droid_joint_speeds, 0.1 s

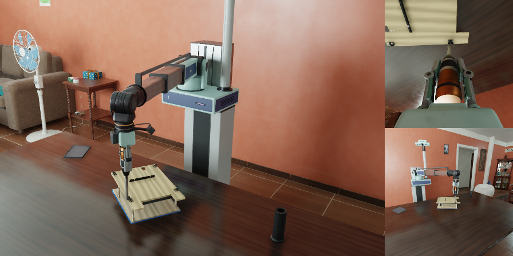R joints -20 92 220 220 0 -92 49, 896 306 226, 0 -1 -100, 49 87 -1, 34. Torso joints 690. Base. Camera 1729 1131 792, -78 -52 -35, -56 83 3

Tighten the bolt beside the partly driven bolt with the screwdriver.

[0.00, 0.00, 0.000, 0.000, 0.00, 0.00, 0.00, 1.00, 0.000, 0.000, 0.000, 0.00]
